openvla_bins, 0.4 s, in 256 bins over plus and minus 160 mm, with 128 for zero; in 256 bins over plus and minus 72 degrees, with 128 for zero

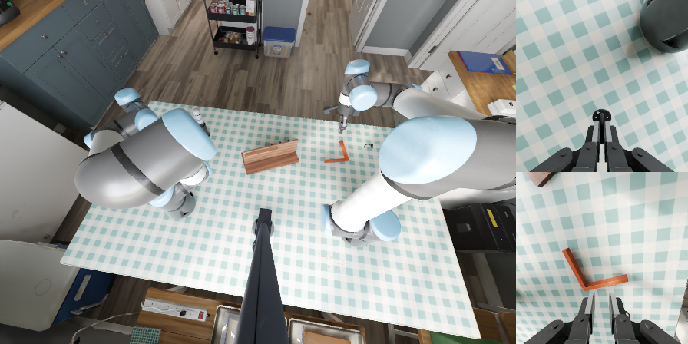R 414 -219 852, 18 58 80, 28 -81 52, 18. L -457 -119 860, 7 56 83, -56 71 -43, 5. Camera 842, 0 -42 -91

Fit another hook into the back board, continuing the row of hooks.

200 130 139 139 163 169 53 173 123 126 132 159 176 0
